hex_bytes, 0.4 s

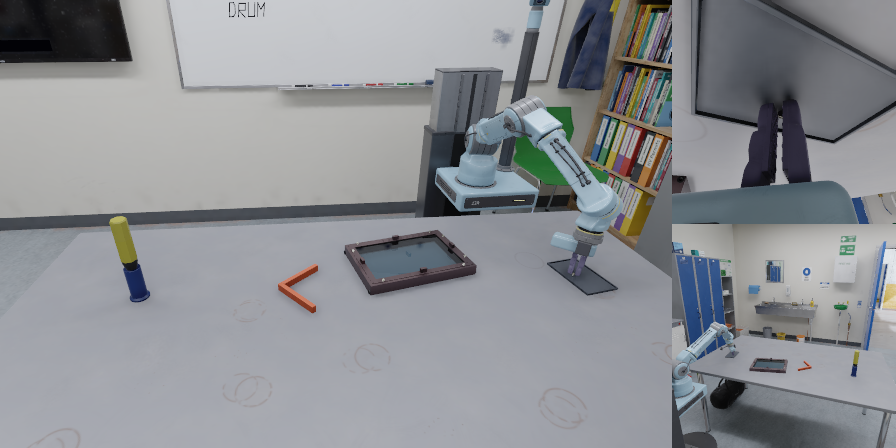R 655 637 907, -10 99 -13, 80 0 -60, 6. Base. Camera 1414, 0 48 88, 100 0 0

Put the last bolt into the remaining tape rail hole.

7E37EA7C28157F47DFFFF800800800
